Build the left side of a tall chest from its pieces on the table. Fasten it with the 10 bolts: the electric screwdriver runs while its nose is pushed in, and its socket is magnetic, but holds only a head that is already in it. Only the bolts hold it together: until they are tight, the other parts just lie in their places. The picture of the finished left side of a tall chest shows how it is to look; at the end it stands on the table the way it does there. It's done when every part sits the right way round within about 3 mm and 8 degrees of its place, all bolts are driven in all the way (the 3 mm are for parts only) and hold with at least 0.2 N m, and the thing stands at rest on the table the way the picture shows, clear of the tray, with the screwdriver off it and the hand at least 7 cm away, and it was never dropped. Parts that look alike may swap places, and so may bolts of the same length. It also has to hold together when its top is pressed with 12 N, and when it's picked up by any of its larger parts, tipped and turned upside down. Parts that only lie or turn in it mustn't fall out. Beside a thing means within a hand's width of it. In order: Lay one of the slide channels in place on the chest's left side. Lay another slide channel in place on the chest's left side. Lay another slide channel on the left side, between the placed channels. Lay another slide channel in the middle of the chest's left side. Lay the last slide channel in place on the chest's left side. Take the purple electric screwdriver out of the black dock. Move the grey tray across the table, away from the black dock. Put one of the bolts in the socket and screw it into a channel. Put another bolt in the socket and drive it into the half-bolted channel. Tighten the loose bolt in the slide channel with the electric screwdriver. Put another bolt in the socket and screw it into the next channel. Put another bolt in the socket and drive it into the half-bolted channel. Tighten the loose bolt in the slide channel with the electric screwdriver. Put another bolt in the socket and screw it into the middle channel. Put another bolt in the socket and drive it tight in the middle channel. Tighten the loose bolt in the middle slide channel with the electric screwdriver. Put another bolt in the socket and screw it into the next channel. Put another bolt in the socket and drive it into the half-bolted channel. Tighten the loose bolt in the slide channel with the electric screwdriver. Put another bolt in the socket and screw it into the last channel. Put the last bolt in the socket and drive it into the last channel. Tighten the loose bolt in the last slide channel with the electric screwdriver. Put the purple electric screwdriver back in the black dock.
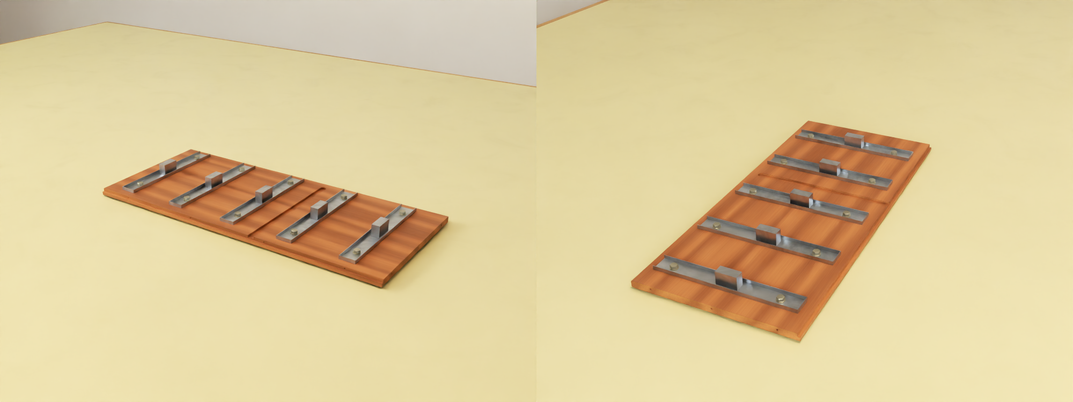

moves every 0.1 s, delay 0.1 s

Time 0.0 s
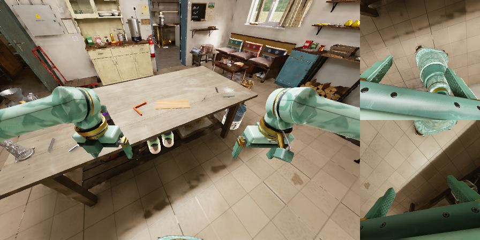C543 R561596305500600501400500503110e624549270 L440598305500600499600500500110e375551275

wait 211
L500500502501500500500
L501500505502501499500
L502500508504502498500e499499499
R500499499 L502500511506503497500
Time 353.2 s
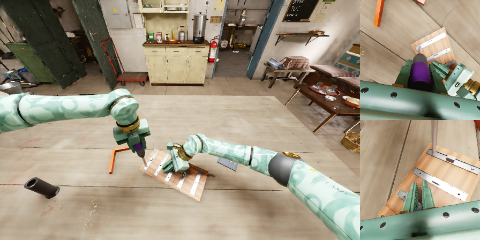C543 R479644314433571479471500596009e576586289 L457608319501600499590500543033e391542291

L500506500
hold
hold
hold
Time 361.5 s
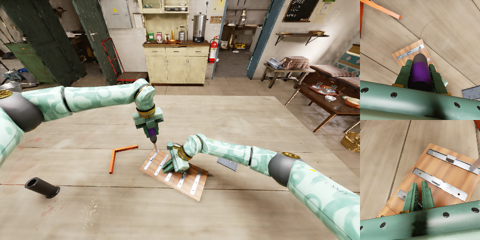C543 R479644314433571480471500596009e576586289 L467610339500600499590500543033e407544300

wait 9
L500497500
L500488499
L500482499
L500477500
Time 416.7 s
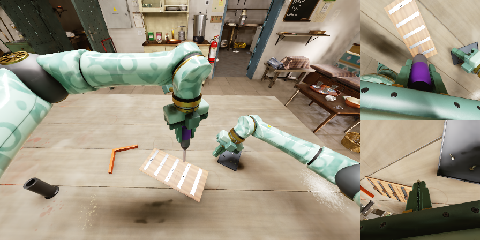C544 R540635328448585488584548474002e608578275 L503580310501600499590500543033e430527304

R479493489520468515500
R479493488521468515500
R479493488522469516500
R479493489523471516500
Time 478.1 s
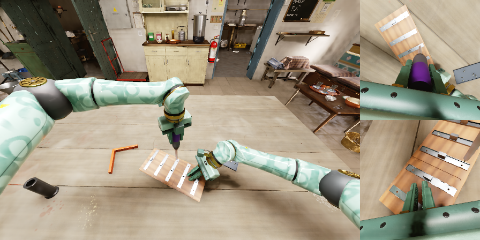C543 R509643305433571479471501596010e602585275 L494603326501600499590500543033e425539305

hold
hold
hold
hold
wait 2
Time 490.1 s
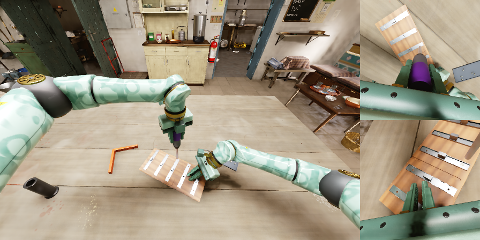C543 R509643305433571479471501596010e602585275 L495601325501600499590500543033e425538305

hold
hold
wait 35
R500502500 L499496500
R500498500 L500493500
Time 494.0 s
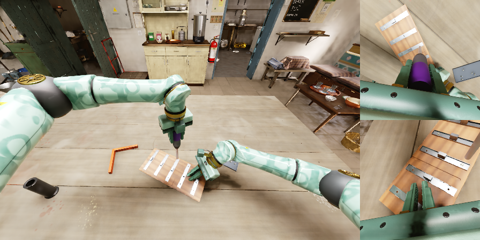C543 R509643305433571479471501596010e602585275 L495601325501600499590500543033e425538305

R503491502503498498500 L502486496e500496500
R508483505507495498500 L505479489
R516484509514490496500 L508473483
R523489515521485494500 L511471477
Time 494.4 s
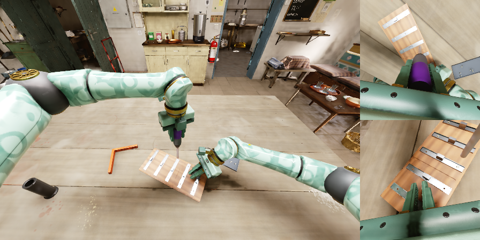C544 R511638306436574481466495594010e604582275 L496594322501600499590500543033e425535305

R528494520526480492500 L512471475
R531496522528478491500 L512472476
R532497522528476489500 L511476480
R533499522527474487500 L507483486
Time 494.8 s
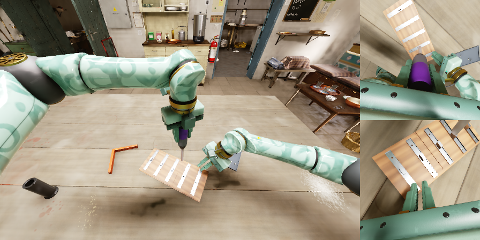C544 R523636315449586495439467572010e609574277 L501582312501600499590500543033e428528304

R534499523526473486500 L504491492
R535500524524472484500
R535499524523472483500
R534499523522472481505
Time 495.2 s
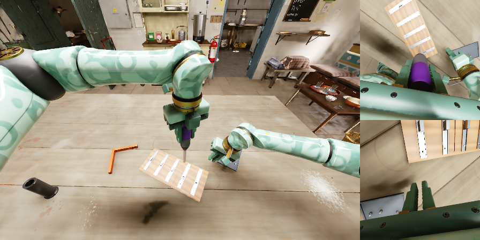C543 R538636325467594512410465526010e613565278 L503579310501600499590500543033e430525304

R534499523520472480500
R533500523517473480496
R526504518513478483500
R518509512509485488500
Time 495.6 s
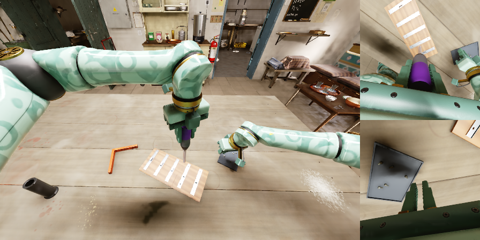C543 R552636334485594529402490481011e614559279 L503579310501600499590500543033e430525304

R510510506505492494500
R504509502
R501506500501500499500
hold
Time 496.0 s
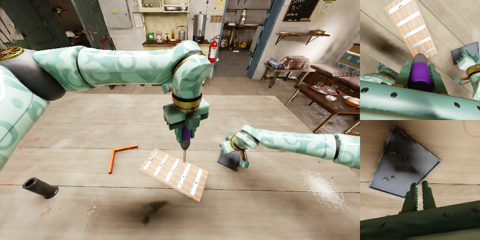C543 R556640337489594534405499470011e614559279 L503579310501600499590500543033e430525304

hold
hold
R500500499
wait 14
R500500499
R500501498500499500500
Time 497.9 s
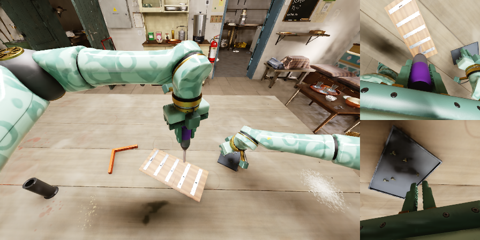C543 R556640337490593534405500470011e614559279 L503579310501600499590500543033e430525304

R501503496500498500500
R501503495500498500500
R501503495500498500500
R501503496500498500500
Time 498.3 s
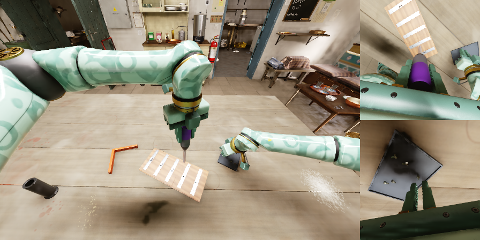C543 R556642335489593534405500468011e614560278 L503579310501600499590500543033e430525304

R501504497500498500500
R501503497500498500500
R501503498
R500504499
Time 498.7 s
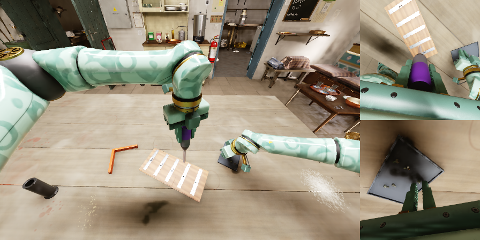C544 R556643334488594533406500465011e615560277 L503579310501600499590500543033e430525304

R499504500
R500503500
R500502500
R500499499
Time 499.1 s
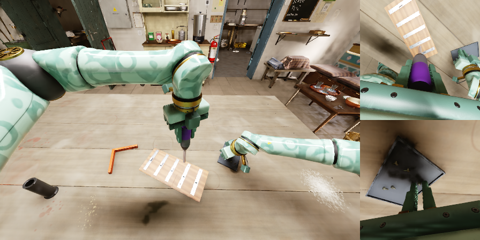C543 R556645334488593533406500465011e615561278 L503579310501600499590500543033e430525304

hold
hold
hold
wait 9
R500500500500500500496
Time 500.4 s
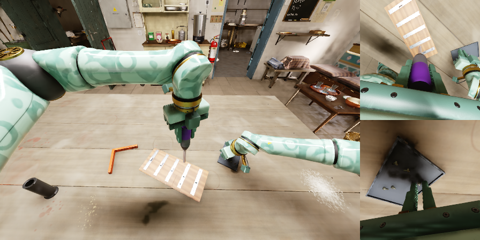C543 R556645334488594533406500465011e615561277 L503579310501600499590500543033e430525304

hold
R500499499500500500497
hold
R500500500
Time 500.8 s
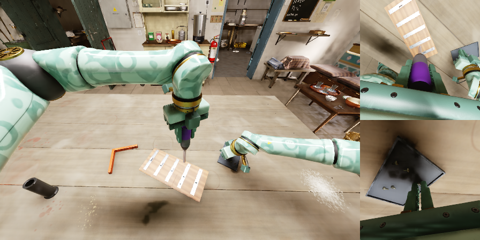C543 R556645334488594533406500465006e615561277 L503579310501600499590500543033e430525304

R500500500500500500506
hold
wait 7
R500498499
R501495499
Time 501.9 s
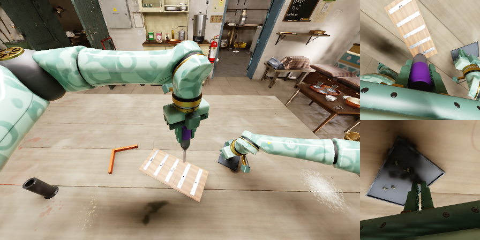C543 R557645334488594533406500465006e615561278 L503579310501600499590500543033e430525304

R504494498
R508497496
R508501495
R504504497
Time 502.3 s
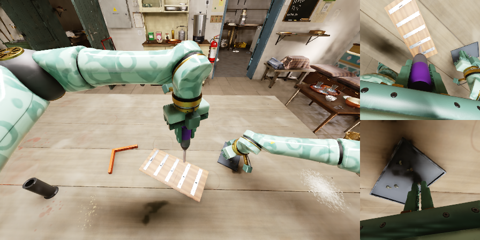C543 R558643333488594533406500465006e616560276 L503579310501600499590500543033e430525304

R501503499500500500514
R500501500500500500505
R500500500
hold
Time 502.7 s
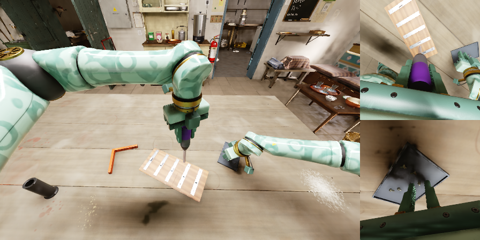C544 R559645333488594533406500465018e617560275 L503579310501600499590500543033e430525304

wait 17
R500498499
R501495499500502501500
R501492498498507501500
R502491497495516503500
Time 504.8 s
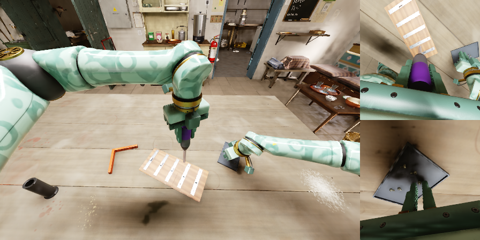C544 R560644333487594533406499466011e617560275 L503579310501600499590500543033e430525304

R503492496492525504503
R506496495490533505500
R506499494490537505495
R507500494490539504500
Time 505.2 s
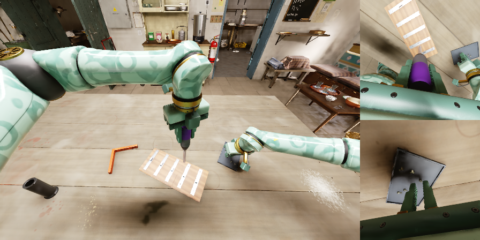C543 R561641332492596526400492500014e617560275 L503579310501600499590500543033e430525304

R507500494490539503500
R506499494491539502500
R506499494492539501500
R506499494493538499500
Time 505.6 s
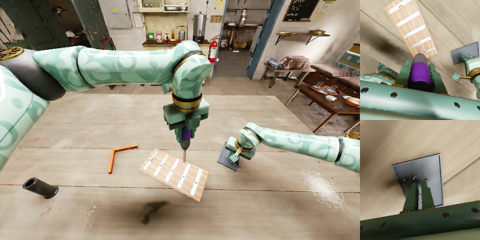C544 R564641329500599515418491556008e615562277 L503579310501600499590500543033e430525304

R506499495494534498500
R504500496495525499500
R502500497497515499500
R501499498499507499500
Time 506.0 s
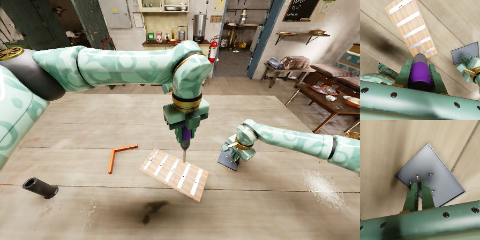C544 R566641328505600504454499589008e614563278 L503579310501600499590500543033e430525304

hold
hold
hold
hold
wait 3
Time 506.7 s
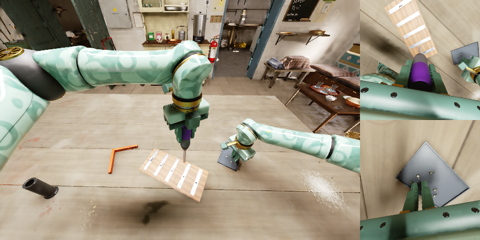C543 R567641327507600502460500591008e613563278 L503579310501600499590500543033e430525304

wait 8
R500500500
R499502499
R499504499
R498504499
R498504499
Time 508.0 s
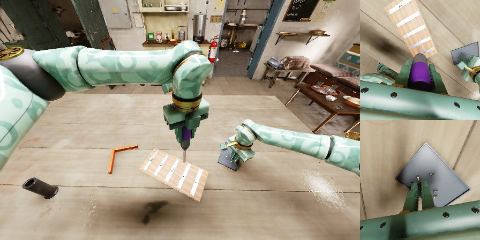C543 R566642327507600502460500591008e613564278 L503579310501600499590500543033e430525304

R498504499
R499505499
R499505499
R500504499
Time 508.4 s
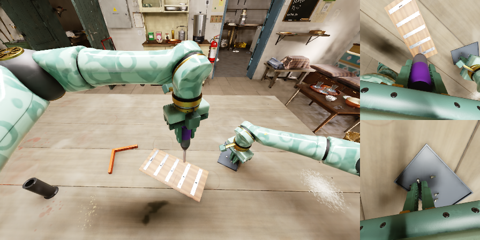C543 R566645327507600502460501591008e612565279 L503579310501600499590500543033e430525304

R500503500
R500502500
R500499499
hold
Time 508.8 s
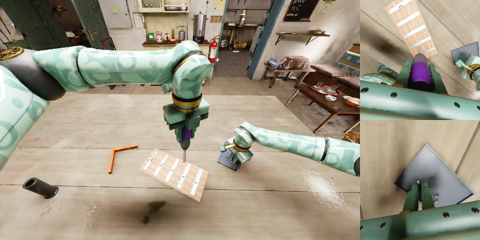C543 R566645327507600503460500591008e612566279 L503579310501600499590500543033e430525304

hold
hold
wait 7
R499500500500500500497
hold
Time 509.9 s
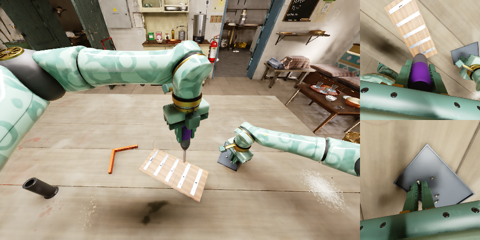C544 R566645327507600502460500591008e612565278 L503579310501600499590500543033e430525304

hold
hold
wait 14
R500499499500500500497
R500495499
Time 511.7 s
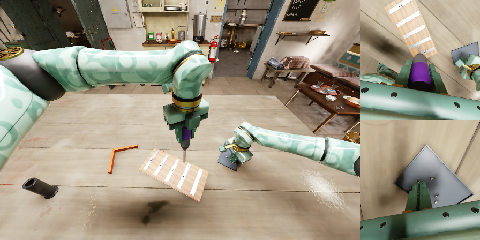C543 R566645327506600502460500591002e612565279 L503579310501600499590500543033e430525304

R500490499
R495485498500500504505
R488481497498501508500
R473482493495502516500
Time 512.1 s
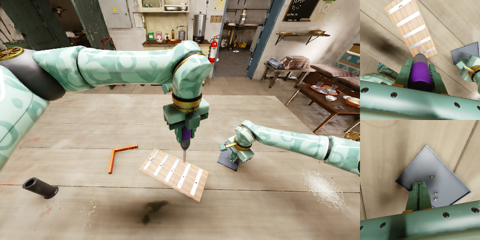C544 R565642327504600502460500591002e613564278 L503579310501600499590500543033e430525304

R458486489493503525500
R448488486491504532500
R445488484489505535500
R444487485488505536500
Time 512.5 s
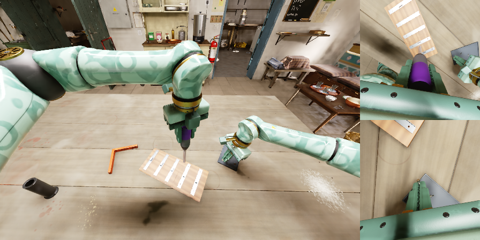C543 R549635323472596493464496593002e614567275 L503579310501600499590500543033e430525304

R444486486488504536500
R445485487488504536500
R446484487488504536500
R452485487489503533500
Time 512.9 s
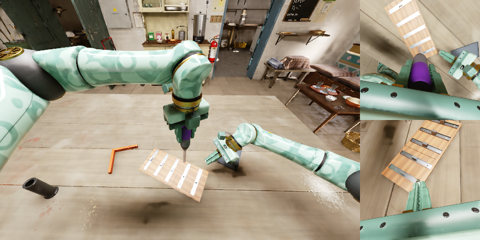C544 R526630317429567481472497596002e611579272 L503579310501600499590500543033e430525304

R458486487490502527500
R467488489493502518500
R475490492497501509500
R484493495
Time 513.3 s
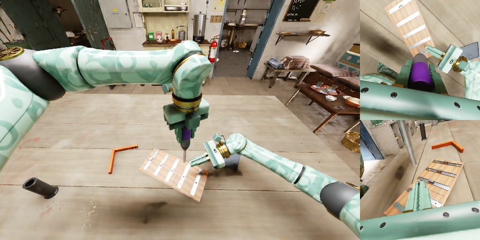C544 R509624312408533476475501597002e603591269 L503579310501600499590500543033e430525304

R490496496500500501500
R495498497
hold
R500499499
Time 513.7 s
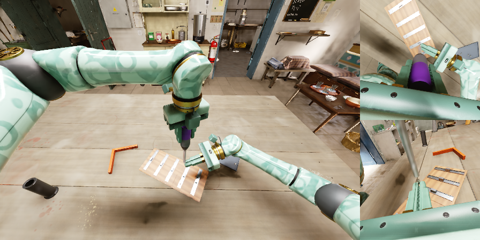C543 R504622310407530477476501597002e601593269 L503579310501600499590500543033e430525304

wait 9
R499498499
R498496499
R499495499
R500495499
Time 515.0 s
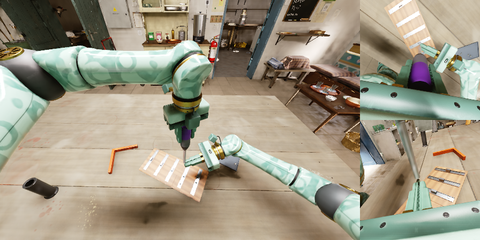C543 R503621310407530477476501597002e601592269 L503579310501600499590500543033e430525304

R500495499
R499494499
R499493499
R500492500499500501500
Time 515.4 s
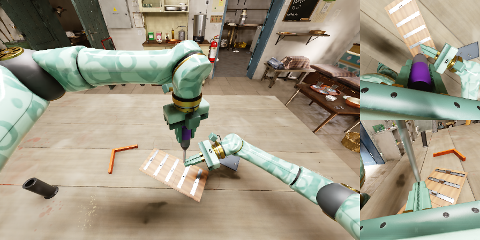C543 R503620310408530477476501597002e601592269 L503579310501600499590500543033e430525304

R499493500498500507500
R498494500497500515500
R497495499495500519500
R497495499495500519500
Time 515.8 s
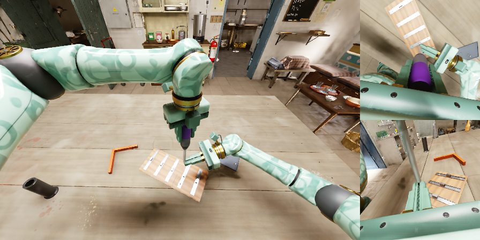C543 R503618310405521476476501597002e600594268 L503578310501600499590500543033e430525304

R499496500497500514500
hold
R500497499
R501498499
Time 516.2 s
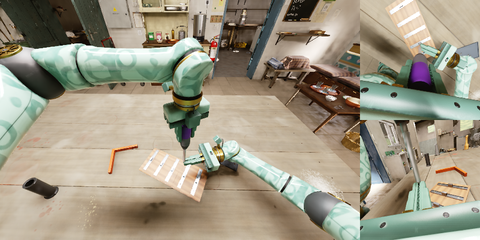C544 R502617310403502476476501597002e596599266 L503578310500600499590501543033e431525304

hold
hold
R499499499
R499501499
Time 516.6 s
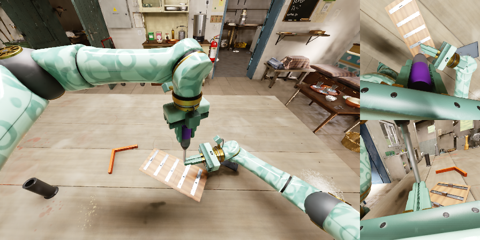C544 R503617310403502476476501597001e596599266 L503578310501600499590500543033e430525304

R499503499
R499504499
R499503499
hold
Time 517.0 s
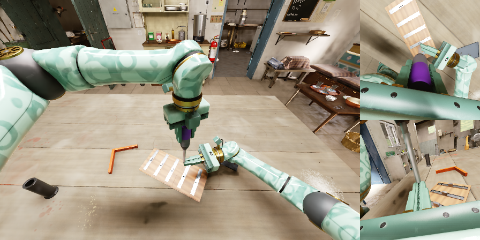C543 R502618310403501475475501597001e595599266 L503579310500600499590500543033e430525304

hold
hold
hold
hold
hold
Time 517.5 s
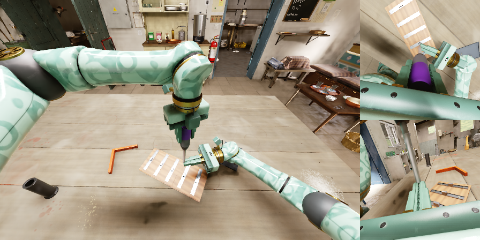C543 R502619310403501475475501597001e595599266 L503579310500600499590501543033e430525304

hold
hold
hold
hold
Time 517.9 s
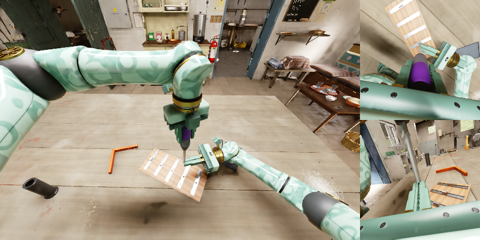C543 R502619310403501475475501597001e595599266 L503579310500600499590501543033e430525304

hold
hold
hold
hold
hold
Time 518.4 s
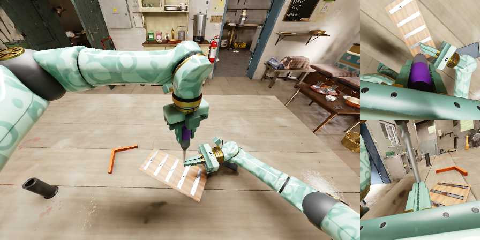C543 R502619310403501475475501597001e595599266 L503579310500600499590500543033e430525304

hold
hold
hold
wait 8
R500501499500500500515
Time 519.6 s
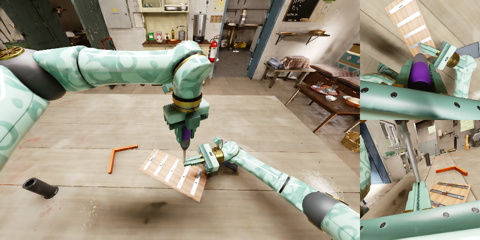C543 R502619310403501475475501597002e595599266 L503579310500600499590500543033e430525304

R500501499500500500508
hold
R499499500
R500499500
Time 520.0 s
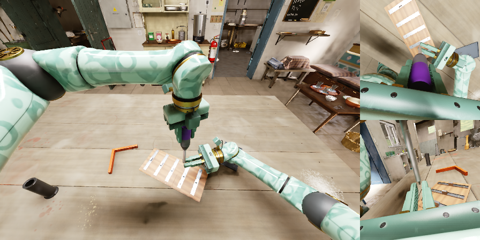C543 R502619310403501475475501597010e595599265 L503579310501600499590500543033e430525304

R504499501 L499496499
R509500501501499499500 L497496498
R512504499504497494500 L492501497
R512509495507494488500 L486509495
